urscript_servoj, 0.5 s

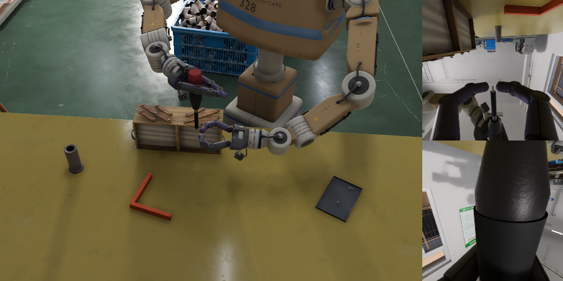R joints 79 7 -85 54 -1 26 -11, 590 114 1119, 30 95 1, -95 30 3, 0, tips 0 24 142, 0 31 157. L joints 56 29 -88 64 16 32 -24, 557 53 934, 44 -90 0, 90 44 0, 11, tips 0 14 130, 0 -14 131. Torso joints 495. Base. Camera 1282 576 1781, -60 -39 -70, -56 83 1
servoj([1.3724, 0.1206, -1.4798, 0.9384, -0.0104, 0.4597, -0.2004]) # right
rq_move(255) # right
set_thumb([0.000, 0.024, 0.142]) # right
set_index([0.000, 0.031, 0.157]) # right
servoj([0.9744, 0.4985, -1.5426, 1.1207, 0.2719, 0.5503, -0.4265]) # left
rq_move(232) # left
set_thumb([0.000, 0.014, 0.130]) # left
set_index([0.000, -0.014, 0.131]) # left
set_torso([0.495])
set_base([0.000, 0.000, 0.0000])

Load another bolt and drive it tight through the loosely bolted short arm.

servoj([1.3040, 0.3449, -1.4852, 1.3649, 0.0130, 0.2574, -0.2360]) # right
set_thumb([0.014, 0.057, 0.108]) # right
set_index([-0.013, -0.031, 0.134]) # right
servoj([1.1450, 0.7312, -1.7040, 1.6258, 0.1337, 0.2166, -0.4246]) # left
set_base([0.000, 0.000, -0.0002])
